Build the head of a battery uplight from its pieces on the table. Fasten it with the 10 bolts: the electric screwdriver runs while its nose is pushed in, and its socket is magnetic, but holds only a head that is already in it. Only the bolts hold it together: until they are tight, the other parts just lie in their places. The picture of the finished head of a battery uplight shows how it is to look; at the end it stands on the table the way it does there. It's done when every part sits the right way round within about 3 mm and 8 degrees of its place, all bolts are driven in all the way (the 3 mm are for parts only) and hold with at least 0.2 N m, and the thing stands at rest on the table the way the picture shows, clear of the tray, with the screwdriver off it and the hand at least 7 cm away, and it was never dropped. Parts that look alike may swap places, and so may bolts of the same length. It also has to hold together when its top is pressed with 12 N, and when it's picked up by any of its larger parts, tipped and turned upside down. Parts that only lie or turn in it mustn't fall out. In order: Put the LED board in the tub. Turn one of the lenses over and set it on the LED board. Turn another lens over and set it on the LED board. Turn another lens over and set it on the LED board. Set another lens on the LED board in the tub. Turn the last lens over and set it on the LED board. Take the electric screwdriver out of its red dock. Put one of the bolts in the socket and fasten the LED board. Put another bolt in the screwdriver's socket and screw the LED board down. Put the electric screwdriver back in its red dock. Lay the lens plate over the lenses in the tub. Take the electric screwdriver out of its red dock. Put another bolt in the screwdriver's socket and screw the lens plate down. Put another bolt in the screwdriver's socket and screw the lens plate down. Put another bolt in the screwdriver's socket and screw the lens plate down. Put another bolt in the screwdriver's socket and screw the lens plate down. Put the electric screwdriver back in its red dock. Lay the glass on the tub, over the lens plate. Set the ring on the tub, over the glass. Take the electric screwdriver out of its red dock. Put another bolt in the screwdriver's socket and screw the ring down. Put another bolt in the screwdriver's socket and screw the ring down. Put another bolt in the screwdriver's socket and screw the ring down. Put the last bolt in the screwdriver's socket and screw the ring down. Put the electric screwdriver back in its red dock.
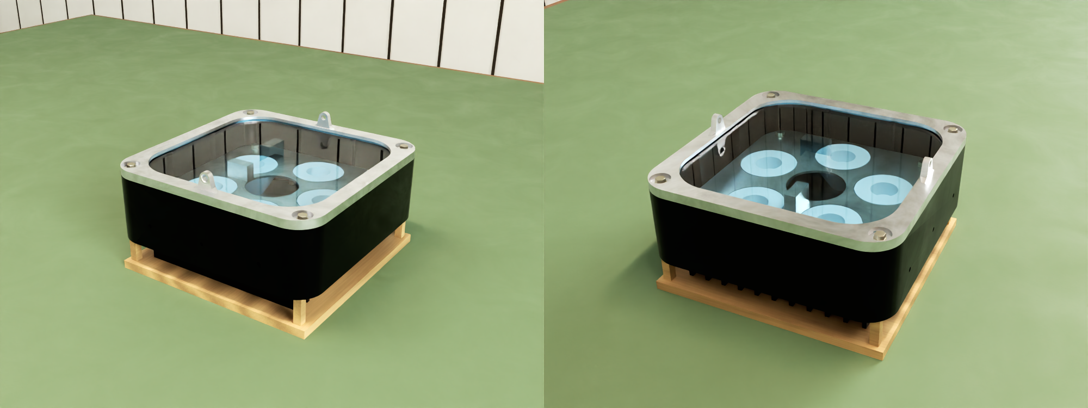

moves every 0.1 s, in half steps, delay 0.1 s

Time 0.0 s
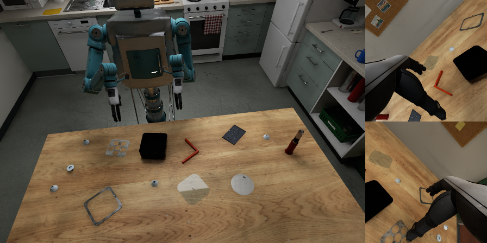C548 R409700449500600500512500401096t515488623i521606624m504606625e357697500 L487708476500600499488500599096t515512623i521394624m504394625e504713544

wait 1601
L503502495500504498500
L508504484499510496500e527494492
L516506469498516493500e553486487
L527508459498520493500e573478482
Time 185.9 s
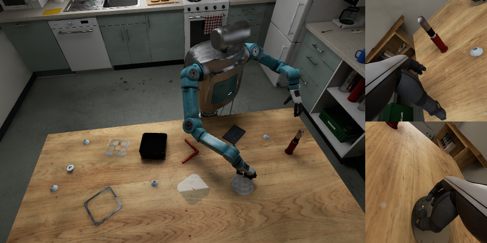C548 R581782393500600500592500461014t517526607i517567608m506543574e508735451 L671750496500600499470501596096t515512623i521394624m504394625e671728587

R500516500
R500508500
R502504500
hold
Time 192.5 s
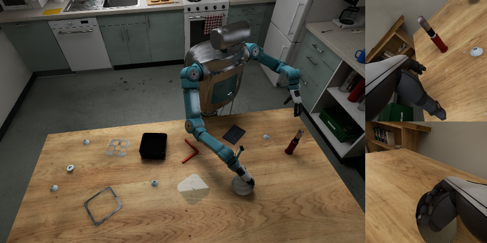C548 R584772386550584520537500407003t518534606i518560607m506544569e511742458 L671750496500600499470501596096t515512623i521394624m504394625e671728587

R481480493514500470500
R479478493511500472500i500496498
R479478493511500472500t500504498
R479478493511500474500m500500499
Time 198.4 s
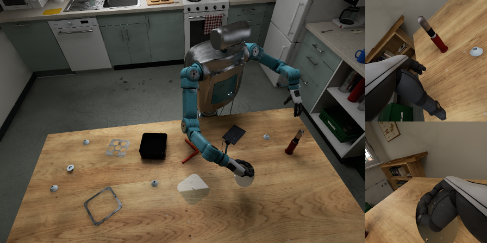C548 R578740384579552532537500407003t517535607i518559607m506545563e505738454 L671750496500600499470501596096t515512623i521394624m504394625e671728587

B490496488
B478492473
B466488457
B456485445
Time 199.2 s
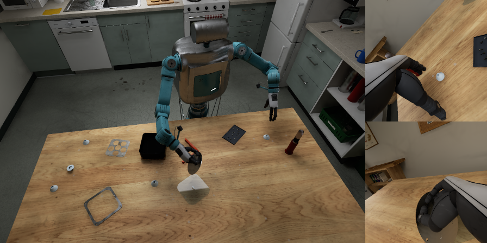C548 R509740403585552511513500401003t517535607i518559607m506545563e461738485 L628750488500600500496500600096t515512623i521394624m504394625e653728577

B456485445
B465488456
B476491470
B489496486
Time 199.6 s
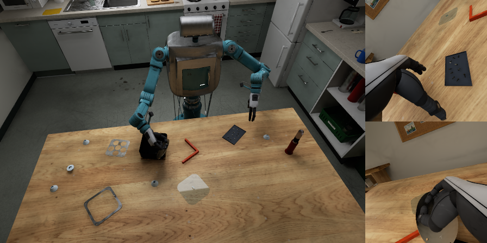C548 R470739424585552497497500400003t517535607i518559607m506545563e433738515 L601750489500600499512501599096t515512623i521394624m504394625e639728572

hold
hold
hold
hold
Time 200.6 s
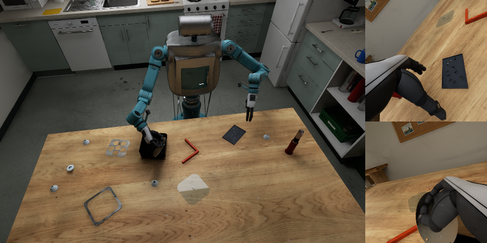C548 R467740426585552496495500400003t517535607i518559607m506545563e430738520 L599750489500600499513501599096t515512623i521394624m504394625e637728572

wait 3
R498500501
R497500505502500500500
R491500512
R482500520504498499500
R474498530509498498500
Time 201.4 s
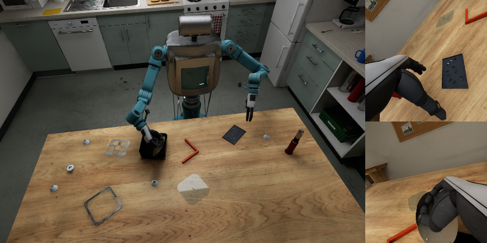C548 R466740427585553497496501400003t517535607i518559607m506545563e429739521 L599750489500600499513501599096t515512623i521394624m504394625e637728572

R467498539513498499500
R461500546512496501500
R459504547512496501500
R459508545513496499500
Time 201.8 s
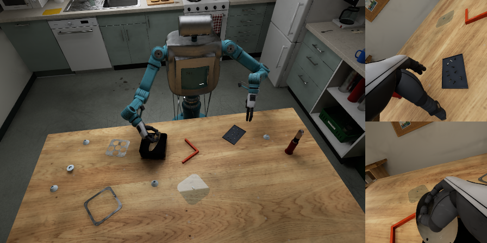C548 R458740437585552503497509400003t517535607i518559607m506545563e423740525 L599750489500600499513501599096t515512623i521394624m504394625e637728572

R465512541513496499500
R474516530508498500500
R482520520506498500500
R491520512
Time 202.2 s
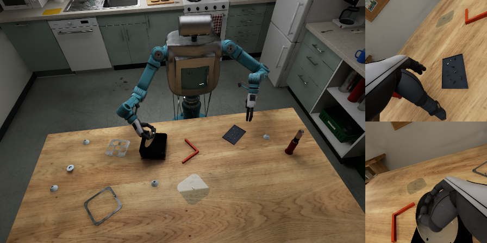C548 R452743445585552508499517401003t517535607i518559607m506545563e418741531 L599750489500600499513501599096t515512623i521394624m504394625e637728572

R495518505
R500512502
R502506500
hold
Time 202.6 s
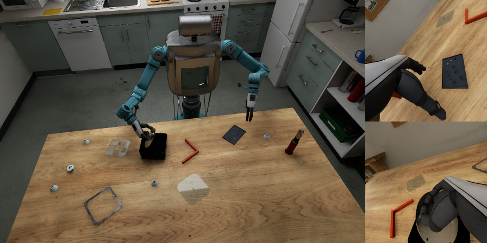C548 R451746446586551509500518402003t517535607i518559607m506545563e417742533 L599750489500600499513501599096t515512623i521394624m504394625e637728572

hold
R500500500
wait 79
R500504500
R498510500
R498520500502500500500
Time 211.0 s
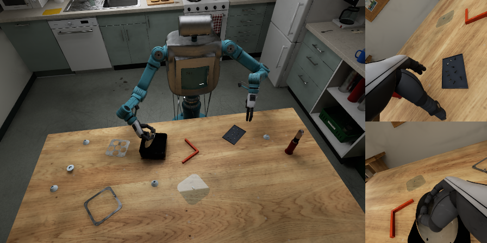C548 R451747446585551509500518402003t517535607i518559607m506545563e418742533 L599750489500600499513501599096t515512623i521394624m504394625e637728572

R499528498
R500530498
R502528499
R504524499500500506500
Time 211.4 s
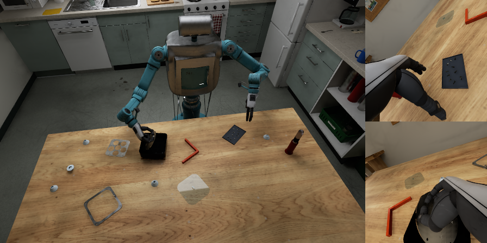C548 R451752446585551510500519402003t517535607i518559607m506545563e419743533 L599750489500600499513501599096t515512623i521394624m504394625e637728572

R508520500501500513500
R515516500501500519500
R519516499500500525500
R521514497499500527500
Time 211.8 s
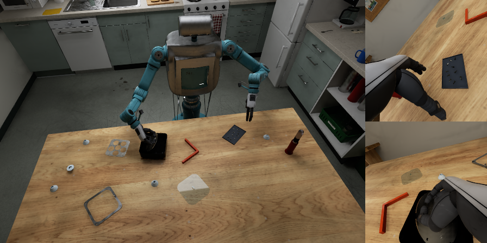C548 R453757445579560510498520402003t517535607i518559607m506545563e419744534 L599750489500600499513501599096t515512623i521394624m504394625e637728572

R523514498501500527500
R523516500501500527500
R519518499501500527500
R516520500501500527500
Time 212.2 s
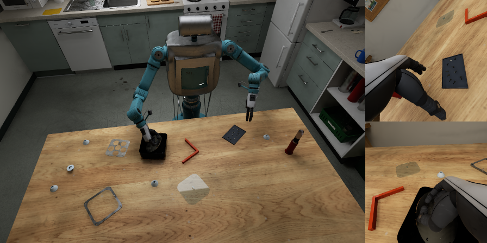C548 R457762445565575511494519402003t517535607i518559607m506545563e420743532 L599750489500600499513501599096t515512623i521394624m504394625e637728572

R515522500501500529500
R513524499501500529500
R506524500501500529500
R502524500501500527500
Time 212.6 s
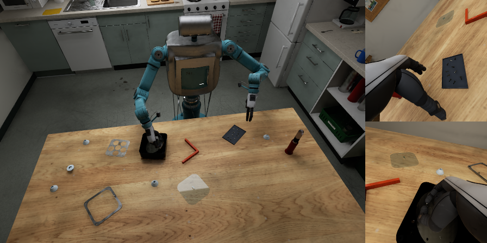C548 R459767445548587512490519402003t517535607i518559607m506545563e421742530 L599750489500600499513501599096t515512623i521394624m504394625e637728572

R500522500501500527500
R501520502500500523500
R500514500500500516500
R500508500
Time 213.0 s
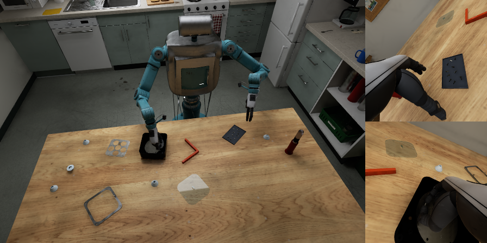C548 R459772445531594512486517402003t517535607i518559607m506545563e422742529 L599750489500600499513501599096t515512623i521394624m504394625e637728572

R500502500501500502500
hold
R500500500
hold
hold
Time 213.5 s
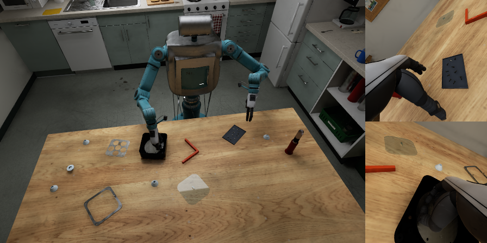C548 R459773445529595513486518403003t517535607i518559607m506545563e423742528 L599750489500600499513501599096t515512623i521394624m504394625e637728572

hold
hold
hold
hold
hold
hold
hold
hold
hold
hold
hold
hold
hold
hold
hold
hold
hold
hold
hold
hold
hold
hold
hold
Rt502510495
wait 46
R500502500499500504500
R500504500500500506500
R500504500500500506500
R500506500500502506500
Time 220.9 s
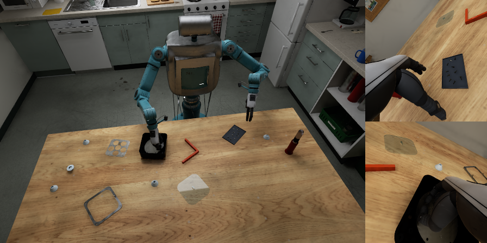C548 R459773445527595513486517403003t517535607i518559607m506545563e423742528 L599750489500600499513501599096t515512623i521394624m504394625e637728572

R500508500500502508500
R502508499499500510500
R502510499501498513500
R502510499501500513500
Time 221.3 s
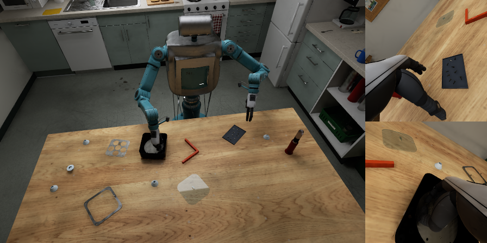C548 R458775445521597513484517403003t517535607i518559607m506545563e424742527 L599750489500600499513501599096t515512623i521394624m504394625e637728572

R502510500501500511500
R500510500499500510500
R500508500500500508500
R502506500500500506500
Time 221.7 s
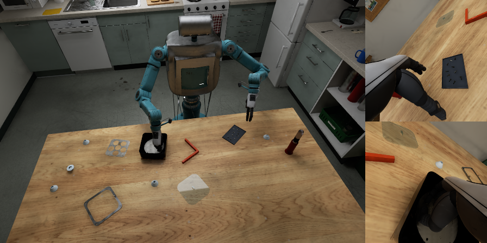C548 R458777445513598514483516403003t518535607i518559607m506545563e425742526 L599750489500600499513501599096t515512623i521394624m504394625e637728572

R500504500
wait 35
Rt501510495
hold
hold
hold
hold
hold
hold
hold
hold
hold
hold
hold
hold
hold
hold
R500502500
R500502500500500498500
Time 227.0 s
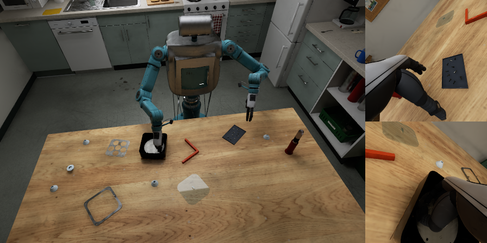C548 R459778445510599514482515403003t517535607i518559607m506545563e426742526 L599750489500600499513501599096t515512623i521394624m504394625e637728572

hold
R500502502
hold
hold
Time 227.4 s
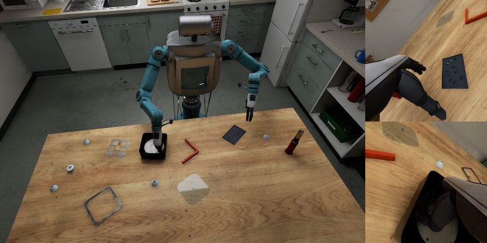C548 R459778445511598514483516403003t517535607i518559607m506545563e426742526 L599750489500600499513501599096t515512623i521394624m504394625e637728572

R500502498
R502502499
hold
R502502499t501510495i501494497
hold
R500502500
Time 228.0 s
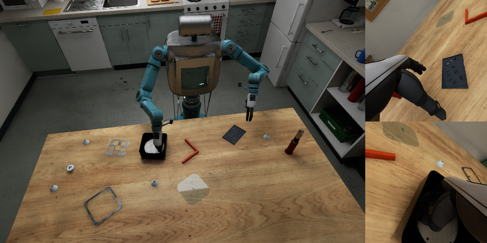C548 R459778445511598514482516403000t518536606i519556606m506545563e426742526 L599750489500600499513501599096t515512623i521394624m504394625e636728572

hold
Rt501509495
Rt501509495i501494498
Rt501506498
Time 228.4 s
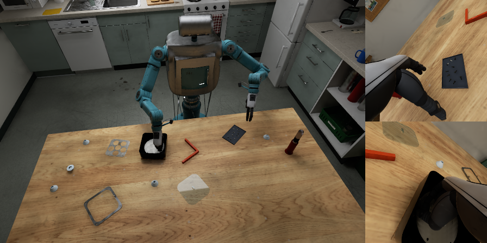C548 R459778445511598514482515403000t518542604i519552604m506545563e426742526 L599750489500600499513501599096t515512623i521394624m504394625e637728572

hold
Ri501495499
Rt501507497
Ri501494498
hold
Rt501508496
hold
Ri501494497
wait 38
Rt500504497i500497498m500500502
Rt499496500i499505501m500499506
Rt499490501i498512502m500499510
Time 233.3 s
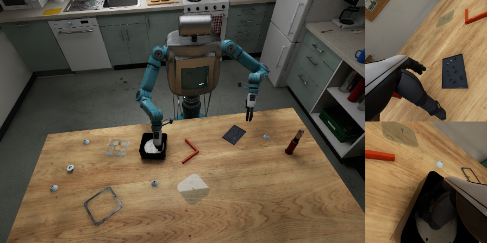C548 R459777445511598513482515403000t518542605i520552606m506545563e426742526 L599750489500600499513501599096t515512623i521394624m504394625e637728572

Rt499488503i497513503m500498506
Rt500490503i498513503m500499504
R500506500i498510503m500500502
Rt500498500
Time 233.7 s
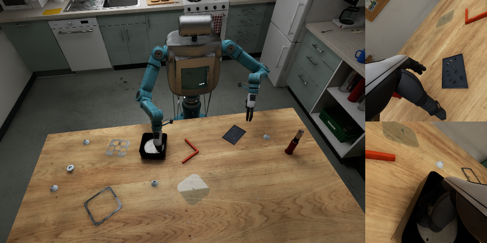C548 R459778445511598513482515403007t517531607i518562606m506543572e426742526 L599750489500600499513501599096t515512623i521394624m504394625e637728572

Ri499503502m500501502
Rt500500499
hold
hold
Ri499502502
Ri499501502
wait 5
R500502500
R500496500
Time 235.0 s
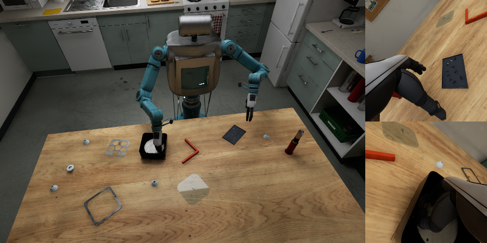C548 R459778445511599513482515403011t518529606i517565608m506544574e426742526 L599750489500600499513501599096t515512623i521394624m504394625e637728572

R500484500
R500468500i500500501
R500452502i500499499
R500444500
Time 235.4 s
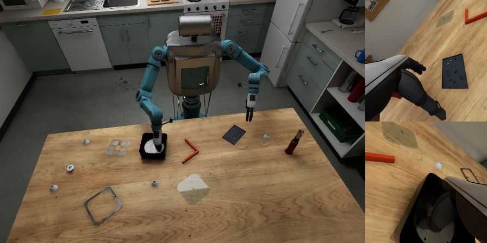C548 R459774445511598514482516403012t518529606i517567609m506544575e426741525 L599750489500600499513501599096t515512623i521394624m504394625e637728572

R500442498i500499499
R500450500
R500462500
R500476500
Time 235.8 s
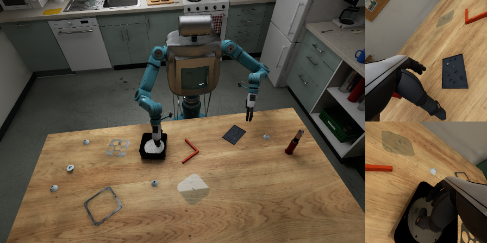C548 R459762445511598514482515403011t518529606i517566608m506544575e425738522 L599750489500600499513501599096t515512623i521394624m504394625e637728572

hold
R500498500
hold
hold
hold
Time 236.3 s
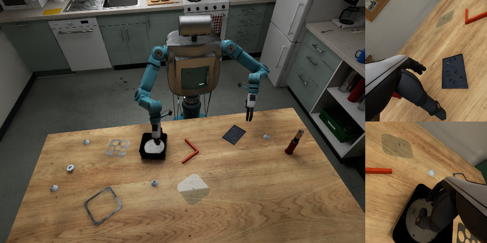C548 R459759445511598514482516403011t518529606i517566608m506544575e425737520 L599750489500600499513501599096t515512623i521394624m504394625e637728572

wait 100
Lm500501500
Li498500500m500515500
Li496500500m500547485
Li495500500m501555465
Lm502541453
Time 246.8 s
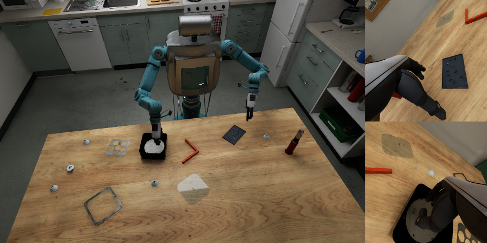C548 R459759445511598514482516403011t518529606i517566608m506544575e425737520 L599750489500600499513501599086t515512623i518395624m504428618e637728572

Li498500500m502517465
hold
Lm500501495
hold
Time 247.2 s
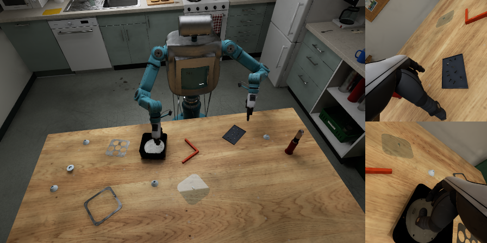C548 R459759445511598514482516403011t518529606i517566608m506544575e425737520 L599750489500600499513501599072t515512623i516395624m506456575e637728572

Lm500500499
hold
Rt500498504i499504505
Rt500487514i497516515
Rt500474518i497530516
Rt499466512i499533508
Rt500473503i501521500
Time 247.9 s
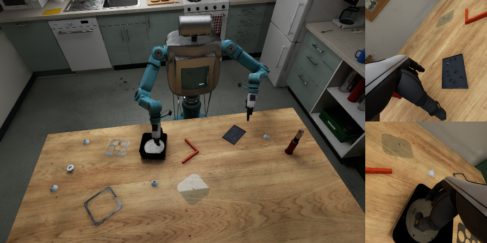C548 R459759445511598514482516403033t518516620i514584624m506544575e425737520 L599750489500600499513501599072t515512623i516394624m506456574e637728572

Rt498486498i502509498
Rt498494498i501503499
Rt498497499
hold
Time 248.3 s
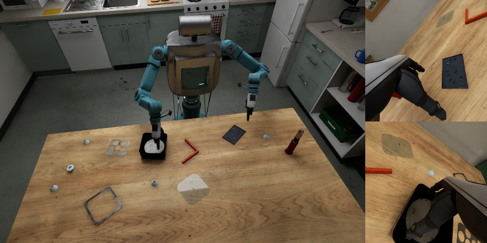C548 R459759445511598514482516403070t516490623i515605624m506544575e425737520 L599750489500600499513501599072t515512623i516394624m506456574e637728572

hold
B504503506
B511510519
B520519535
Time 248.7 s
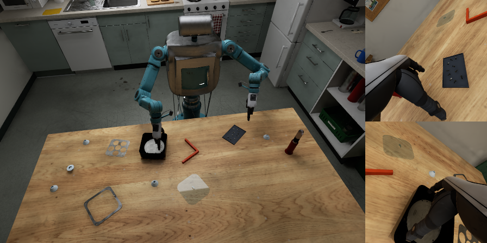C548 R462759444511598514484515403072t515488623i515606623m506544575e426737519 L601750490500600499511501599072t515512623i516394624m506456574e637728572

B527527549
B533533559
B536536565
B537537567
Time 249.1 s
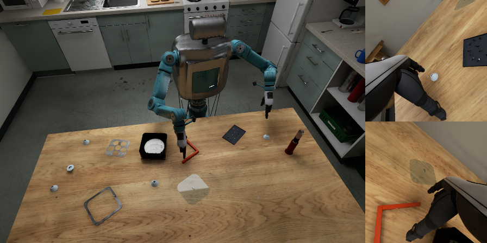C548 R502759427509598516500516401072t515488623i515606623m506544575e451737499 L632750495500600499495501600072t515512623i516394624m506456574e652728581

R500500500 B536536565
B533533560
B527527551
B521520538
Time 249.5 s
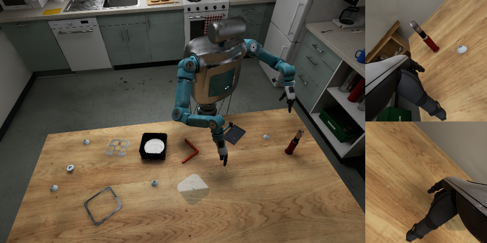C548 R554760415505598517519516403072t515488623i515606623m506544575e491736475 L669750507500600499476501597072t515512623i516394624m506456574e672728596

B513512523
B504505509
hold
hold
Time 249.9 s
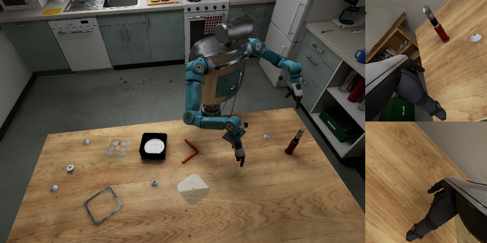C548 R570759414504598517525516404072t515488623i515606623m506544575e508736469 L679750513500600499470501595072t515512623i516394624m506456574e678728604

hold
hold
hold
hold
hold
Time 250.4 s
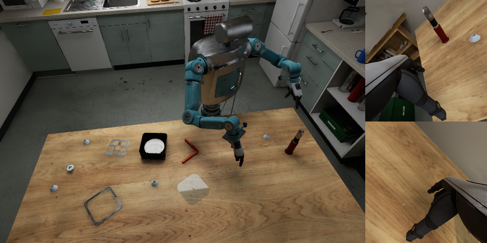C548 R570759414504598517525516404072t515488623i515606623m506544575e508737469 L678750513500600499470501595072t515512623i516394624m506456574e678728604

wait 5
Rt500503501i500496502
R501500502503498497500t500502501i500498501 L493504494t500494501i500505501
R505502505509498490500t500503501i500496501 L486508484500498502500t500489501i500511501
R510504511520496480500i500498501 L471516468499494506500t500488501i500512501
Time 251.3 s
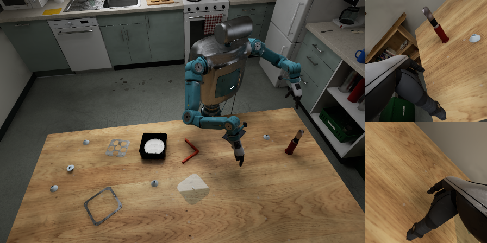C548 R570759415505598518526516405070t515489623i515604624m506544575e508737469 L678750513500600499470501595070t515511623i516396624m506456574e678728603

R516506517528494470500t500503501i500498501 L456526454498492510500t500489499i500513495
R522506520536494466500t500503501i500498501 L447534441496490509500t500489493i500513487
R523508522540494465500t500501500i500499500 L445536434496490509500t500488486i500512484
R525512523540496465500t500501500i500499500 L443536432496490509500t501489491i500504499
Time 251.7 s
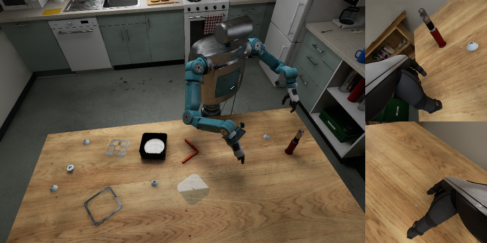C548 R574760419523590537533529410065t515492624i515601625m506544575e508738470 L669756503495600498465500594044t515495623i516415620m506456574e674735593

R523514522541500467500t500509502i500492502m500500498 L442536436495490511500t500488496i500508499m500500497
R523514522543502470500t500519502i500482503m500500497 L440538437495490511500t500483495i502516493
R525512523544504472500t501530501i501471502m500500497 L440540437494490509500t501485494i503517489m500500497
R525512525543504476500t501522500i501479500m500500497 L440540437494490509500t501490494i502509492m500500497
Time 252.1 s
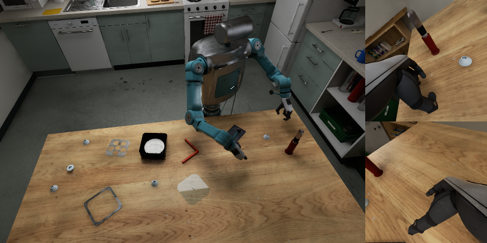C548 R580762425543566562544545422052t515501626i515592627m506544573e512740472 L656764489487599494458500591021t516478613i516429612m506456572e665744580

R527512525542506480500t501519498i501482498m500500497 L438540437493490511500t500513498i498486501m500500502
R526512527544510482500t499494498i499506497m500500503 L440538437493490511500m500500502
R524514527545512485500t499489498i499512498 L443538440494490509500t499513500m500500504
R526514527545512487500t499499499i499501499 L455530451494492507500
